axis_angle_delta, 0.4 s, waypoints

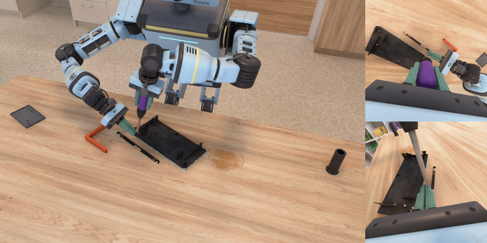R 490 -88 77, 14 83 -54, 99 -16 0, 2. L 505 -25 243, -4 -24 -97, 0 -97 24, 34. Base. Camera 1341 382 942, -73 -22 -65, -30 95 1

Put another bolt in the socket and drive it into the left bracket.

right position: -0.1 0.4 0.0; rotation: 0.12 -0.98 0.17 0.2; gripper: 0.0
left position: 0.0 -0.1 0.2; rotation: 0.98 -0.20 0.06 0.3; gripper: 2.5
base: 0.0 0.0 0.0
